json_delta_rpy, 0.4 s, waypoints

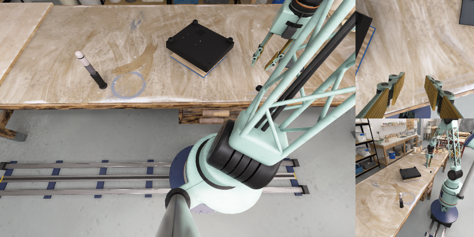R 339 -435 142, 2 1 -100, -77 -64 -2, 54. Base. Head -26 65. Camera 34 184 653, 38 -19 -91, -44 -90 0

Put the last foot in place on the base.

{"arm": {"position": {"x": -69.1, "y": -15.1, "z": -93.1}, "rotation": {"roll": -0.5, "pitch": 1.3, "yaw": -5.2}}}
